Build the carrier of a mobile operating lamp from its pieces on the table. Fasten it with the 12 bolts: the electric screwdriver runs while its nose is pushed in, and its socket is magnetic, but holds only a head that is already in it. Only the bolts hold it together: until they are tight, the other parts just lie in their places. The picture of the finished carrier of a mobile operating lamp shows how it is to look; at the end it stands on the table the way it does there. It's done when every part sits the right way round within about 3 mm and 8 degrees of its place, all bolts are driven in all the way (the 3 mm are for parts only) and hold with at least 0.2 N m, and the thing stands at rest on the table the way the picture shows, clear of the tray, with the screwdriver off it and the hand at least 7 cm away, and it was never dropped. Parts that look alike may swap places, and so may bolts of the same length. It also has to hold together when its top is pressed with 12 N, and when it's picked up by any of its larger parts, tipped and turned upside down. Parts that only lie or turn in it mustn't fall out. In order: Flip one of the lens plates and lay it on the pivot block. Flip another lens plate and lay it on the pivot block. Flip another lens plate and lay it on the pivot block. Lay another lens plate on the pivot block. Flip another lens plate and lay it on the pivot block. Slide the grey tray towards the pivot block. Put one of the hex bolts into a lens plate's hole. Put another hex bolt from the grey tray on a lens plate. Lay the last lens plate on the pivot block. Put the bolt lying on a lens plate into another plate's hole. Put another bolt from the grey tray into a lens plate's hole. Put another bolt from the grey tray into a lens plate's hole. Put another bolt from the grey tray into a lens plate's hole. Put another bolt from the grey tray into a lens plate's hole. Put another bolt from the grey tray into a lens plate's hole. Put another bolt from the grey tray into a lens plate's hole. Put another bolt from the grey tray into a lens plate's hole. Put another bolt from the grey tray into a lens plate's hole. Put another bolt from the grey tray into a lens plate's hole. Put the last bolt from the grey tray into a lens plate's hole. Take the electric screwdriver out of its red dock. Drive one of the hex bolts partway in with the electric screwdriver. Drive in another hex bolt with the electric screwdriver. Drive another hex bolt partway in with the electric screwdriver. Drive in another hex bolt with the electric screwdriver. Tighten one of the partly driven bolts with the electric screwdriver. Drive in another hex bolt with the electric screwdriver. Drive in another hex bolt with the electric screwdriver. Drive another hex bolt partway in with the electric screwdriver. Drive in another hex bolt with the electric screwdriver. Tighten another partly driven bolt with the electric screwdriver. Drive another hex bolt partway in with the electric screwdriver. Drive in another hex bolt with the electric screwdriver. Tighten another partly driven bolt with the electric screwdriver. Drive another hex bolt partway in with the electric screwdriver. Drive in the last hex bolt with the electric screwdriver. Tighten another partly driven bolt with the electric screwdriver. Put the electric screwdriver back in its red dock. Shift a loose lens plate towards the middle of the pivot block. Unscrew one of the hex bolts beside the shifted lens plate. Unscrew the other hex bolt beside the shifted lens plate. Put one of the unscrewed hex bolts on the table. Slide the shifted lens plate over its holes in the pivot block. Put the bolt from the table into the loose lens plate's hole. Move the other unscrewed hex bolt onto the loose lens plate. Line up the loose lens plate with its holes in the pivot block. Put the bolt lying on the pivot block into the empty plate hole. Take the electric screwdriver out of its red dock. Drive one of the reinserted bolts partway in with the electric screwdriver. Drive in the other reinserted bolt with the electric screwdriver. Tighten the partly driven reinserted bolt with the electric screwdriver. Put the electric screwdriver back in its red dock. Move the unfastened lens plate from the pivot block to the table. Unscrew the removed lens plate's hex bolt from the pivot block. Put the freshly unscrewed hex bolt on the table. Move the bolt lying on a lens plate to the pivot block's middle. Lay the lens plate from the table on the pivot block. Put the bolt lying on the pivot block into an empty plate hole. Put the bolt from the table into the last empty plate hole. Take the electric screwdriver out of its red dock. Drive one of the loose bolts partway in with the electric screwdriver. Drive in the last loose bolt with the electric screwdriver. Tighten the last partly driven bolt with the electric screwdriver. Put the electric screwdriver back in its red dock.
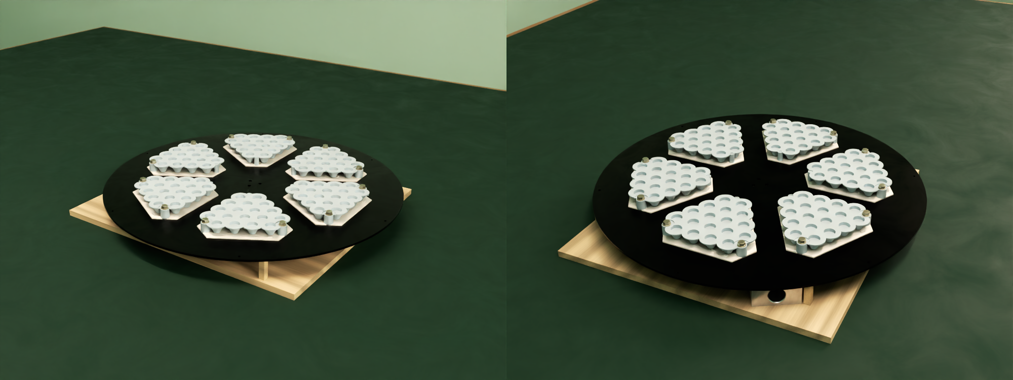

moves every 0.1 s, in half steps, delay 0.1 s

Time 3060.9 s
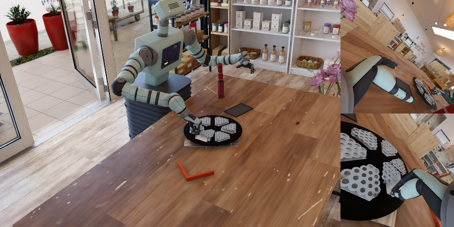C529 R516741630502600500594498466000t512537603i518539604m506537557e424680649 L608717768439503421421490561081t513510603i518412605m504410606e552729853

Rt503510495
Rt504510496i499491496m500500499
Rt505511496i501490495
Rt506512495i502489494m500501499
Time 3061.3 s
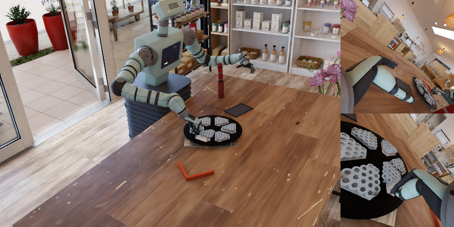C529 R516741630502600500594498466000t508540602i515536603m506537556e424680649 L607717768439503421421490561081t513510603i518412605m504410606e552729853

R499496501t507513494i502488493m500501499
Rm500500499
Rt508513494i502492495m500500499
Rt507514493i502492495m500500499
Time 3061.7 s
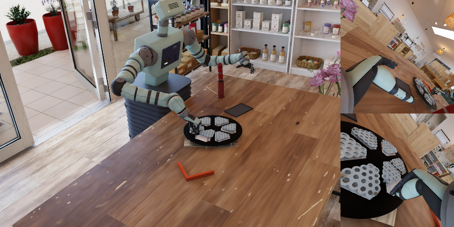C529 R516741630502600500594498466000t508541601i516530600m506538554e424680649 L607717768439503421421490561081t513510603i518412605m504410606e552729853

Rm500500499
Rm500500499
hold
Rt507517491i502491493e500522503
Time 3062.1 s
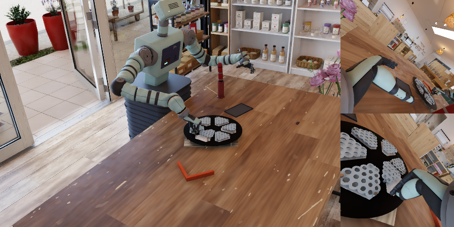C529 R516741629502600500594498466000t508541601i517530599m506538553e424680649 L607717768439503421421490561081t513510603i518412605m504410606e552729853

Rt508518490i503489492
hold
Rt507514492i502491494m500500501
Ri502491494
